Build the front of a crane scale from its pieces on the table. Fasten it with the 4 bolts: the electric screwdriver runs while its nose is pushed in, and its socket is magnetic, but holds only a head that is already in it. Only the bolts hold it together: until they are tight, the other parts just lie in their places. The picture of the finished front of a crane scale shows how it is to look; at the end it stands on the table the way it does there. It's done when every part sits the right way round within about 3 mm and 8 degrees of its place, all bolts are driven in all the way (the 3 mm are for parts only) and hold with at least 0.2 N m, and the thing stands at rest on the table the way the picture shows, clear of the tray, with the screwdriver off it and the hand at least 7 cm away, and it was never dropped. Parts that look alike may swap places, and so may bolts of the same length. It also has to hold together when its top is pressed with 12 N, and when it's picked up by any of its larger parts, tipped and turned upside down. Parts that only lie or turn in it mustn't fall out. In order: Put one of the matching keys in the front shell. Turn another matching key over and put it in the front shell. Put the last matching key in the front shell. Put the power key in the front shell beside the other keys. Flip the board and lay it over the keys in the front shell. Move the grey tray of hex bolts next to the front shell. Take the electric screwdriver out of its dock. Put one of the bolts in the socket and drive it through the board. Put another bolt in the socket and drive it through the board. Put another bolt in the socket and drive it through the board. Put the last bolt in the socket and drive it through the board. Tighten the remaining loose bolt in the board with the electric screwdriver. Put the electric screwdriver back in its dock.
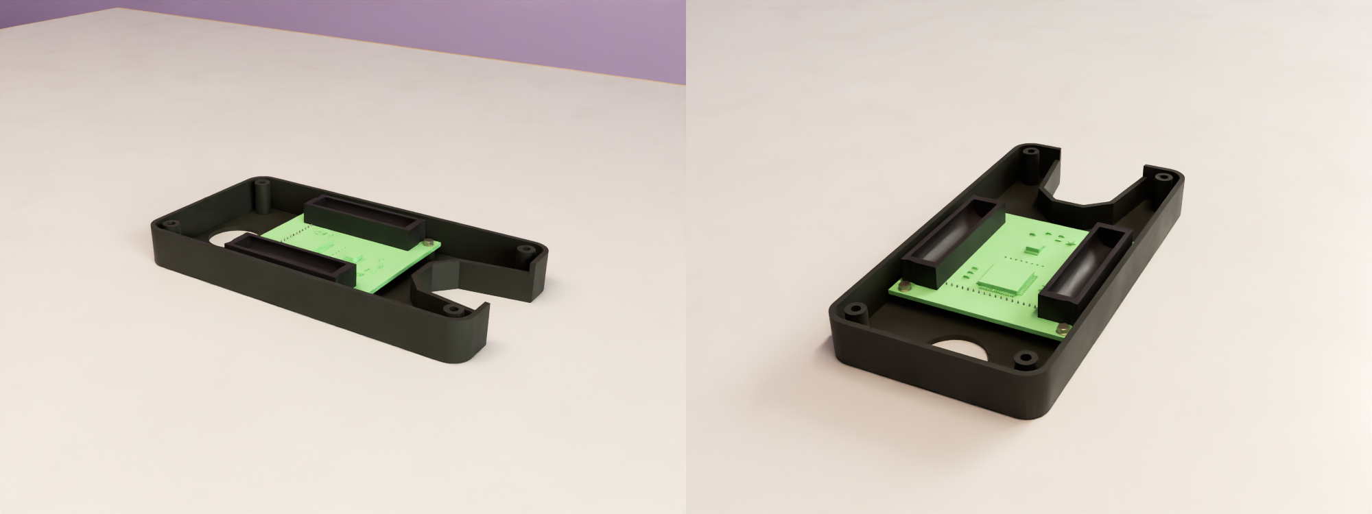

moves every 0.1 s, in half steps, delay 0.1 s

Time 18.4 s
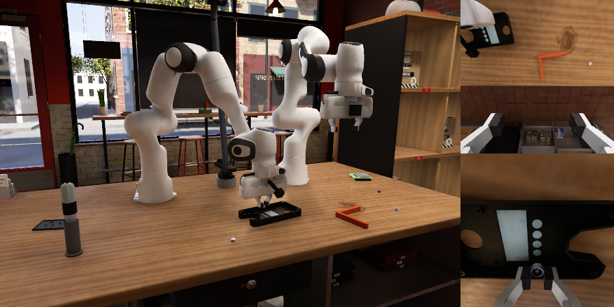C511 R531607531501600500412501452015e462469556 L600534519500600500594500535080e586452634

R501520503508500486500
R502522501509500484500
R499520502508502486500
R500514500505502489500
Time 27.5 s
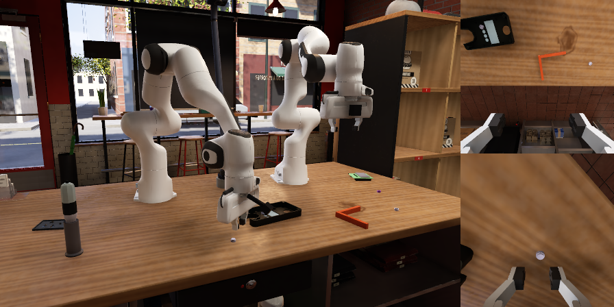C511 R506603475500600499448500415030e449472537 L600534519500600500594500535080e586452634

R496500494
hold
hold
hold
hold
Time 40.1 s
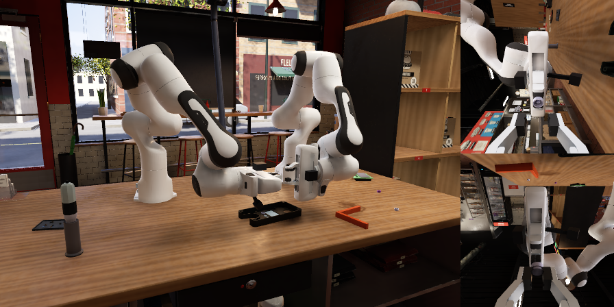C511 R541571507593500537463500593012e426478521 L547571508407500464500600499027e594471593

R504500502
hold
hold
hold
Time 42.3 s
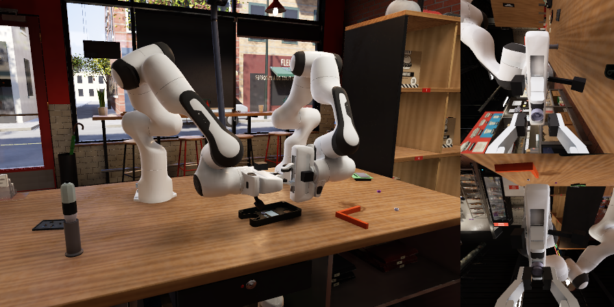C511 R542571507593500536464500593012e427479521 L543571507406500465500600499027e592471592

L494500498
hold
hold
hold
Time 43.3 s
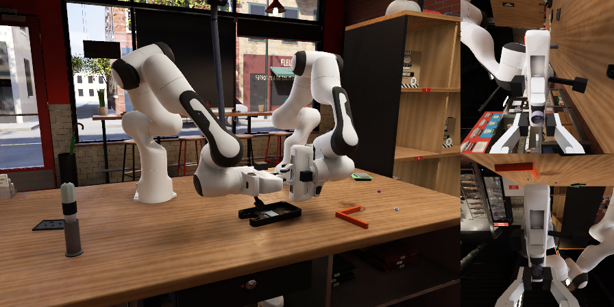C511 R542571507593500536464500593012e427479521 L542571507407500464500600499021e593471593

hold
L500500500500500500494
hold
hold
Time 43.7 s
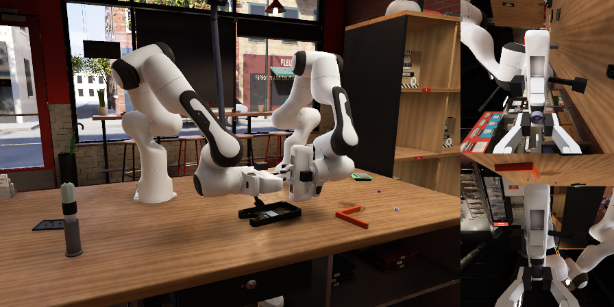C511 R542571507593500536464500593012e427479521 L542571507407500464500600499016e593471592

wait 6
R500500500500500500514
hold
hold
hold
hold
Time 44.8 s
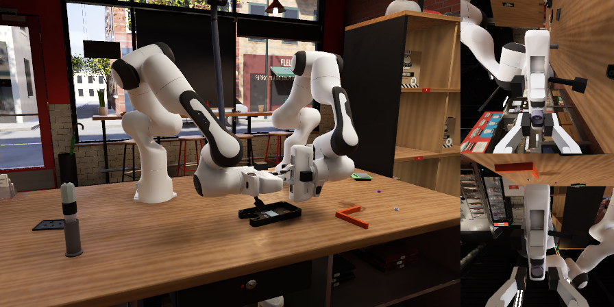C511 R542571507593500536464500593026e427479521 L542571507407500464500600499015e593471592

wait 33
R493500497 L506500502
R482500492 L517500505
R467500486 L526504511492500492500
R454500480498500499500 L522510514481502479500
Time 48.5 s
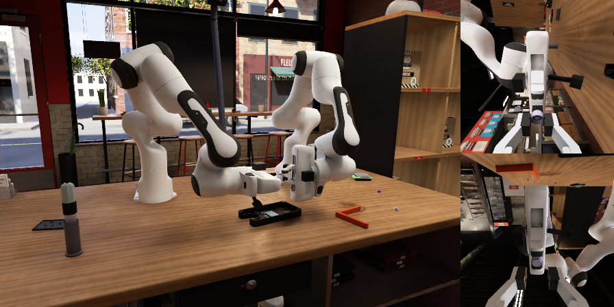C511 R539571506593500536464500593026e426478522 L545571508407500464501600499015e594471593

R436502472489500504500 L511516515469504465500
R417506465474498511500 L498520514458506451500
R413510459454496517500 L489520515450512444500
R424514459438490523500 L485522515449516441500
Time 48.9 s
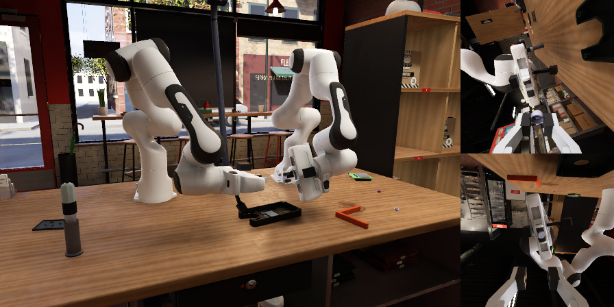C511 R524572500593509536463511592026e422473526 L546575511408517465528592472015e592468596

R437514460429484528500 L485524515452520440500
R441516460428480530500 L483524514454524441500
R441518460430476531500 L485524515455528442500
R443516460434470533500 L485524515457534442500
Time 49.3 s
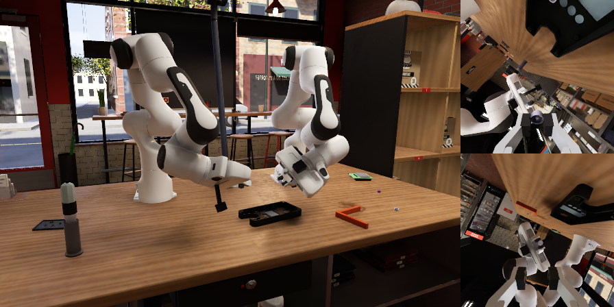C511 R510575491584544533448545573026e423464537 L543580514416543468553557437015e586464602

R441516460435464535500 L486522513458538445500
R441516460439460537500 L486522513462542447500
R440516461443458537500 L487522516465544446500
R440516461447454538500 L487522516466548446500
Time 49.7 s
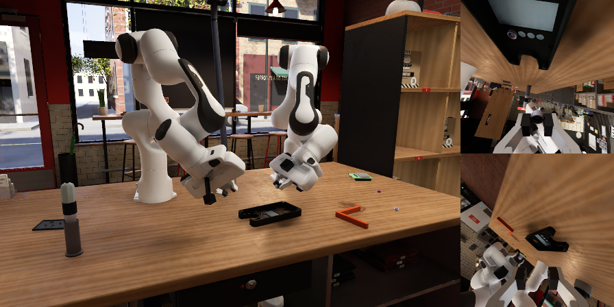C511 R498579483561575525421553531026e425460545 L541584517429566474544513411015e581462604

R440514463450450540500 L487522516470552448500
R440514463454446541500 L487524514474554450500
R444512463460448542500 L486522513476556450500
R450510464468450539500 L485522515479560452500
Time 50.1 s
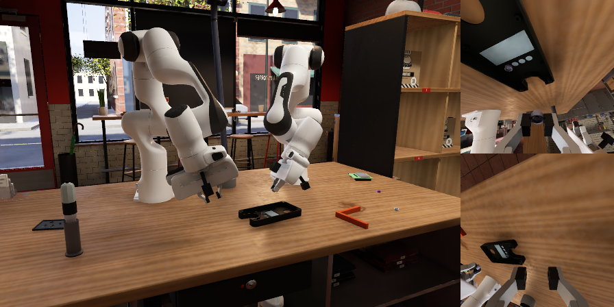C511 R485581475530595513407532483026e427459548 L539589520449584482506482402015e576462605

R458508467477458534500 L484522517485562454500
R466506472484468528500 L486524518488564456500
R477506482489476521500 L487522516491566459500
R485504489492482514500 L487520514495568461500e464508502
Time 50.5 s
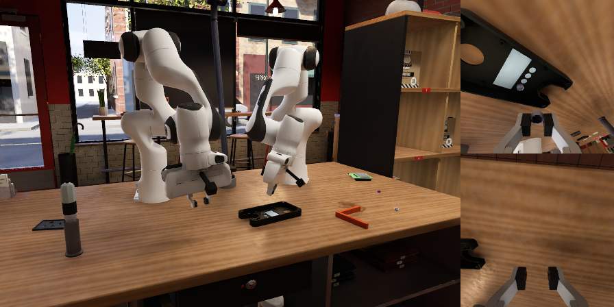C511 R476583468505600503411506454026e428459547 L536594524472596491454479414015e571464605

R490504493496490509500 L489522515499564462500
R495502496498496506500 L489528515503558468500
L493534512504544476500
L496536505504528485500
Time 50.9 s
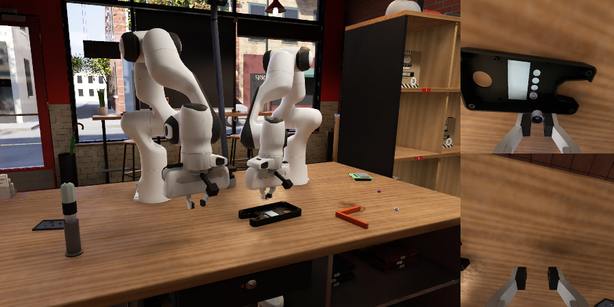C511 R474584467499600500415499448026e428460546 L533599526495600499417495444015e564466604

L497534503503514493500
L500528500501506498500
L500522500
L502516501
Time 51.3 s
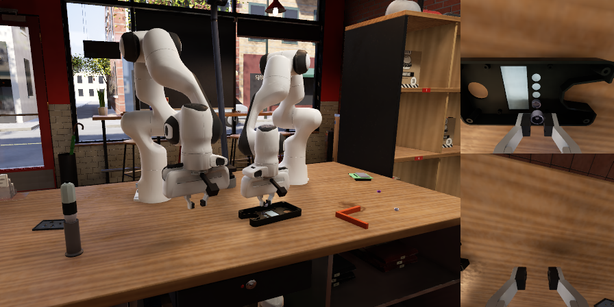C511 R474584467499600500415499448026e428460546 L533605527500600501412501453015e560470601

L500510500
L500504500
hold
hold
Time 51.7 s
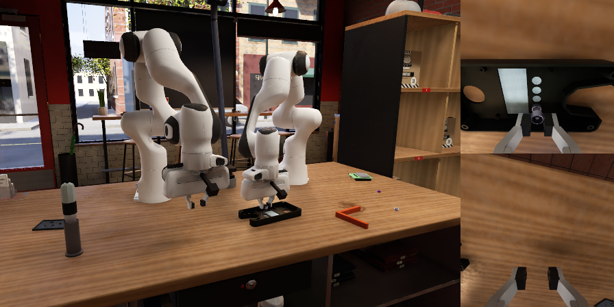C511 R474584467499600500415499448026e428460546 L533607527500600501412500453015e559471599

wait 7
L500502500499500502500
L500508500496500505500
L500516500493500510500
L498522499492500514500
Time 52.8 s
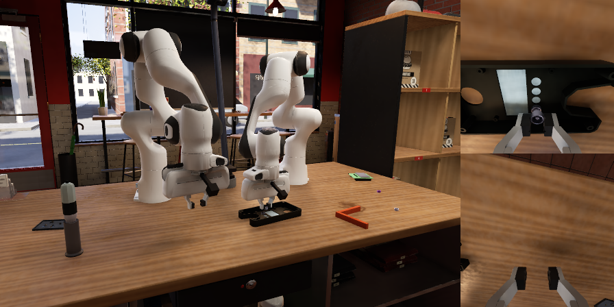C511 R474584467499600500415499448026e428460546 L533608527498600499412497453015e560471599

L501520498491500516500
L500518500494500515500
L500514500496500509500
L500510500498500506500
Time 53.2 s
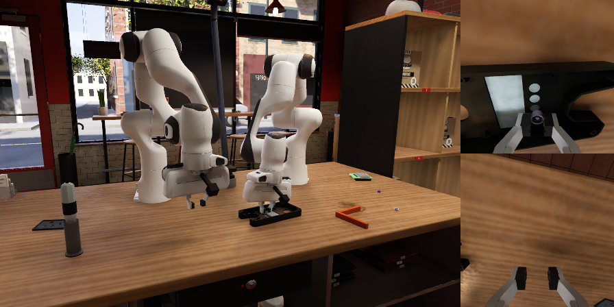C511 R474584467499600500415499448026e428460546 L533612527487599493413486453015e564473594

L500506500498500506500
L502506501
L500506500
L500506500
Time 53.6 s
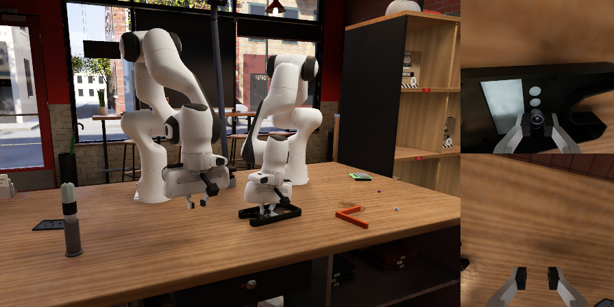C511 R474584467499600500415499448026e428460546 L533614527485599492413483453015e566474592

L502504501
L501502503
L503502503501500498500
L504502502502500496500
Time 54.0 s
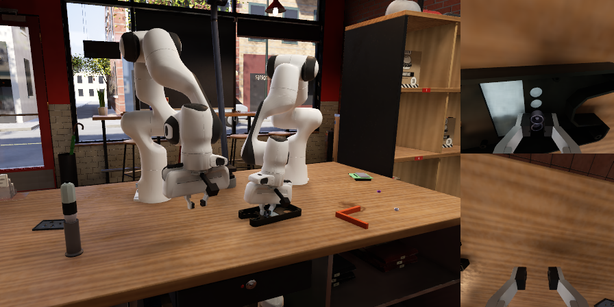C511 R474584467499600500415499448026e428460546 L533614527485599492413483453015e566475592

L502502501502500494500
L500502500505498489500
L500502500509500484500
L498502499510500481500
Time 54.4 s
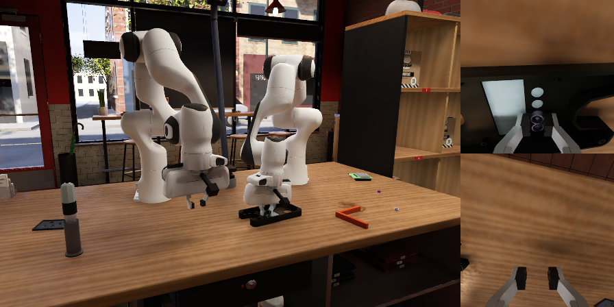C511 R474584467499600500415499448026e428460546 L533615527491599495413490452015e563475593

L498502499509500484500
L498502499504500491500
hold
hold
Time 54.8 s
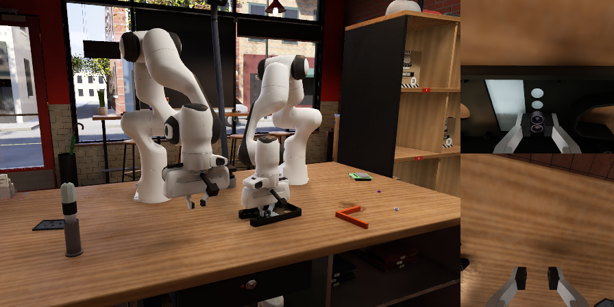C511 R474584467499600500415499448026e428460546 L533615527500600501412501452015e557475595

hold
Le576500465
L498500499500500500514
L501500498499500502508
R500500500
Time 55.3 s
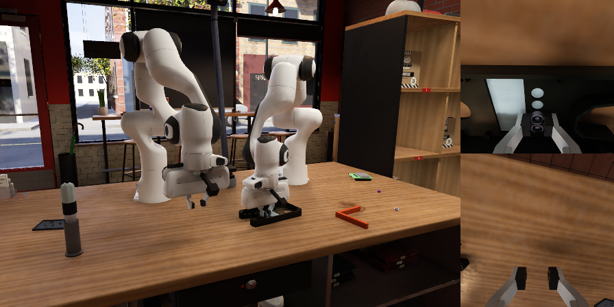C511 R474584467499600500415499448026e428460546 L533615527502600500412502452015e565475592

hold
L500500500
hold
hold
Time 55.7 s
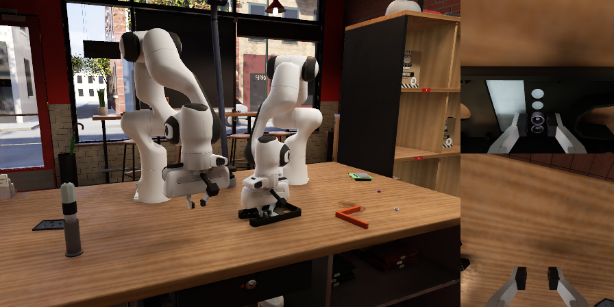C511 R474584467499600500415499448026e428460546 L533615527501600500412500452023e566475591

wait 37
L500498500
L500486500
L502472501
L502454501
L509446504502500501507
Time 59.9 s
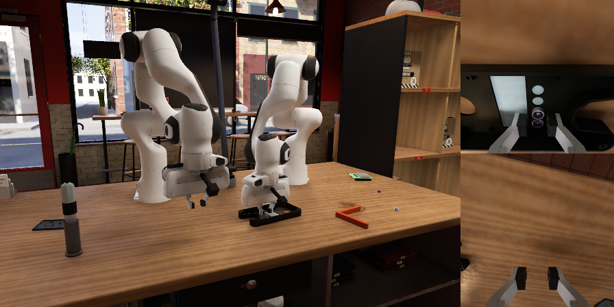C511 R474584467499600500415499448026e428460546 L533612527500600500412500452023e567474593

L535442504502496501500
L569450506500492500500
L593472507500490500500
L602494511503488499500
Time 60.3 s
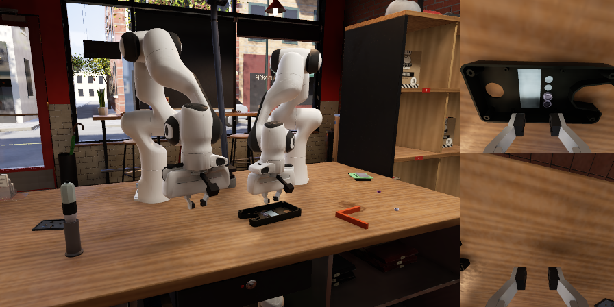C511 R474584467499600500415499448026e428460546 L541601528500600500414500450030e573466600

L606504513503486499500
L606502511500488500500
L609502510500488500500
L609506510500488500500
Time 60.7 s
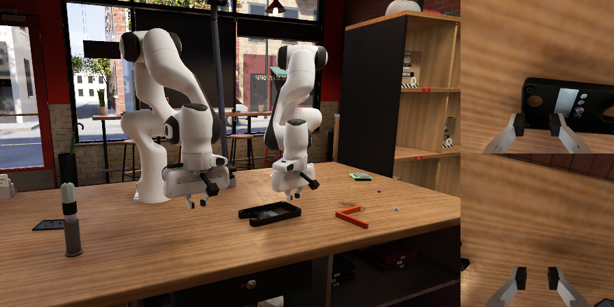C511 R474584467499600500415499448026e428460546 L562600530500600500418500443030e580463604

L608504512501486498500
L608502512501486498500e525496507
L607504509500488500500
L605506508500488500500
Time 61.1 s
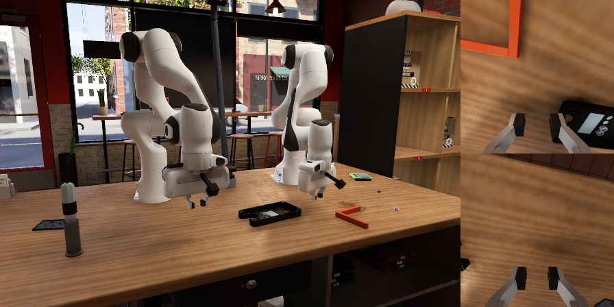C511 R474584467499600500415499448026e428460546 L586601533500600500424500435030e587462605

L603508509500488500500
L601506508500488500500
L602506511501486498500
L605502510501486498500
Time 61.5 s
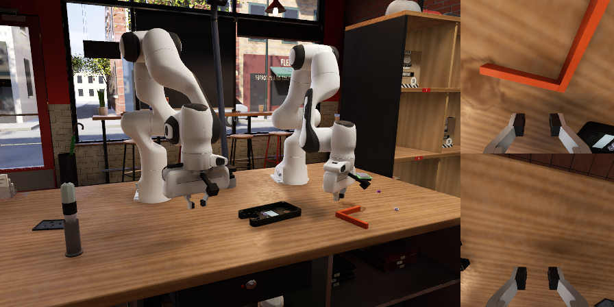C511 R474584467499600500415499448026e428460546 L607602534499600500430500429030e594462605

L606502511500488500500
L608502512500486500500e530510496
L606502511500486500500
L601502508501488498500
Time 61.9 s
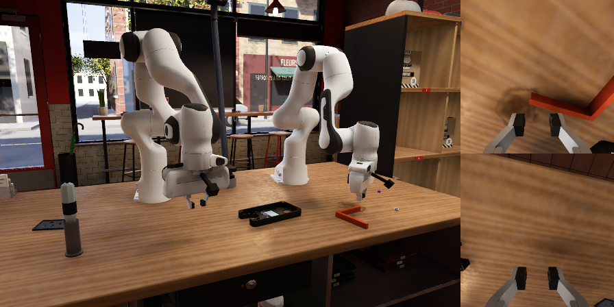C511 R474584467499600500415499448026e428460546 L630603537499600500437500422030e601464604

L597504511501488498500
L589504510498490499500
L577504509498490499500
L557502505
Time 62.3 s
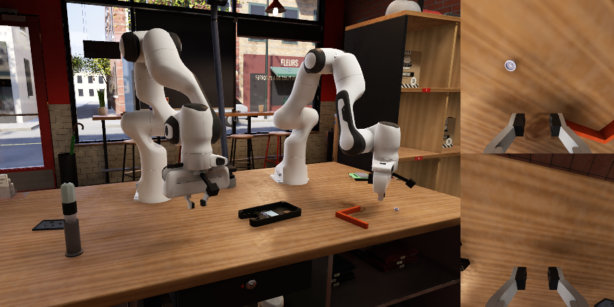C511 R474584467499600500415499448026e428460546 L650603539500600500444500417030e609467603

L540500504501496498500
L530500506501496498500
L520500504
L514500502500498500500
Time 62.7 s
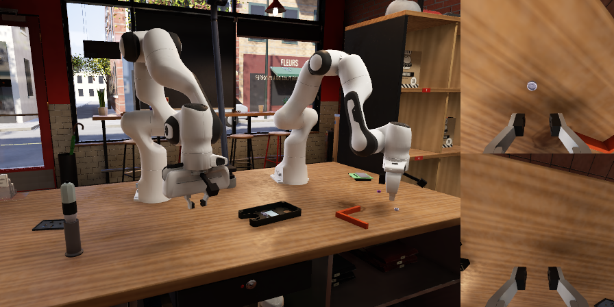C511 R475584467499600500415499448026e428460546 L660604540500600500447500415030e612469603

L507498499
hold
hold
hold
hold
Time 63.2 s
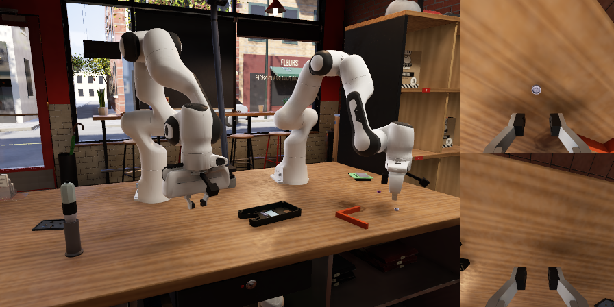C511 R474584467499600500415499448026e428460546 L662604540500600500448500415030e613469603

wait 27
L503504499500500500496
L505510498
L507520499
L509528495498500499506
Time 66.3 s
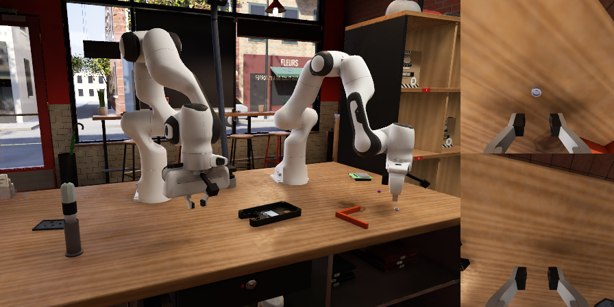C511 R474584467499600500415499448026e428460546 L663605540500600500448500415027e614470602

L511532496
L508532497
L505528498
L503522499
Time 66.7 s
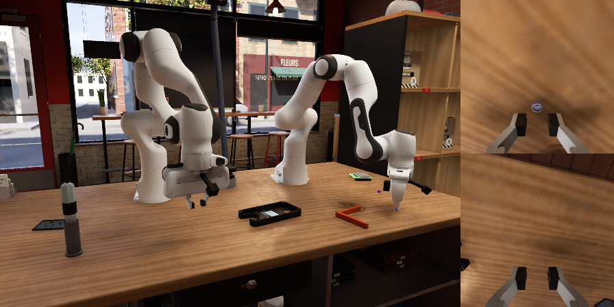C511 R474584467499600500415499448026e428460546 L664612539500600500448500415026e617474599

L502516501
L500512500
hold
L500504500
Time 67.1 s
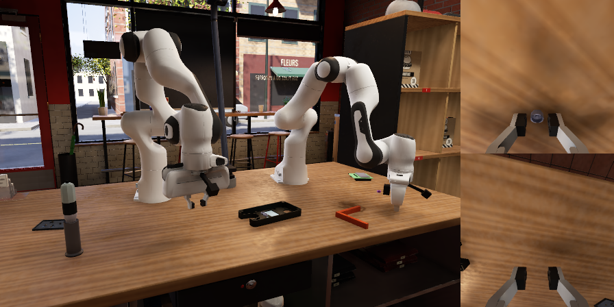C511 R474584467499600500415499448026e428460546 L665615539500600500448500415026e618476597

hold
hold
hold
Le523500518
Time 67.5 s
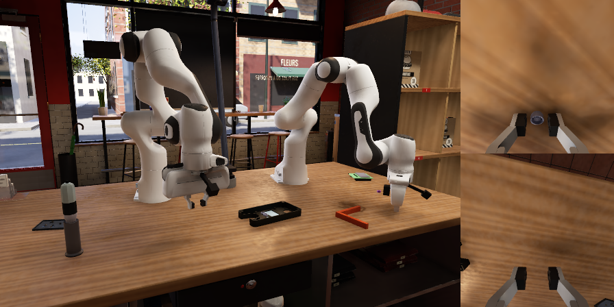C511 R474584467499600500415499448026e428460546 L665615539500600500448500415026e619477597

L500500500500500500494
hold
hold
L502500501499500502494
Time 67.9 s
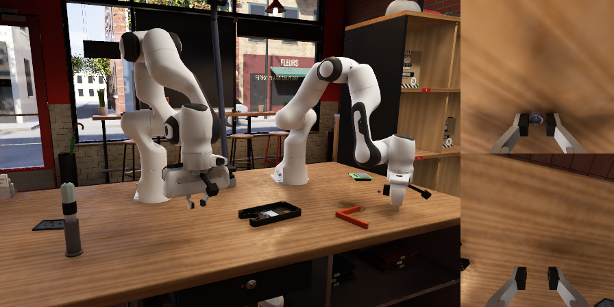C511 R474584467499600500415499448026e428460546 L665615539501600500447500415020e621477599

hold
L500500500500500500494
hold
hold
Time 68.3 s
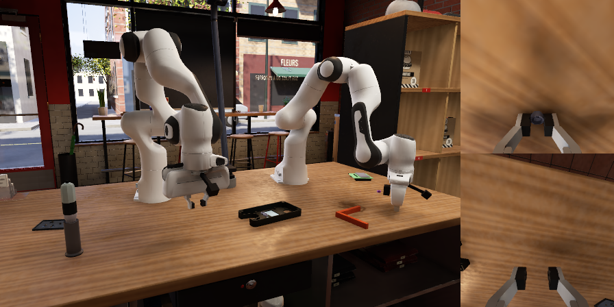C511 R474584467499600500415499448026e428460546 L665615539500600500447500415016e622477599

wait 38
L500494500
L500482500
L498466499
L496450498
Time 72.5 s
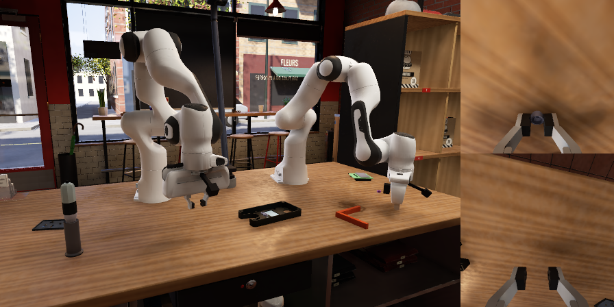C511 R474584467499600500415499448026e428460546 L665613539500600500447500415016e621475600

L480442496500502500500
L450444494500506500500
L421458492502510501500
L404476490502512501500
